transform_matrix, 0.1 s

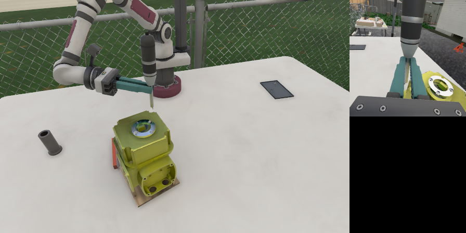R 393 -103 266, 37 92 -15, 93 -37 5, 9. Camera 866 -125 561, -74 15 -65, 22 97 -4
matrix: 0.014 0.927 0.374 0.393 0.158 -0.371 0.915 -0.103 0.987 0.046 -0.151 0.266; gripper: 0.009

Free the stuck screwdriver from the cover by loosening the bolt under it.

matrix: 0.013 0.927 0.374 0.392 0.153 -0.371 0.916 -0.102 0.988 0.046 -0.147 0.275; gripper: 0.000
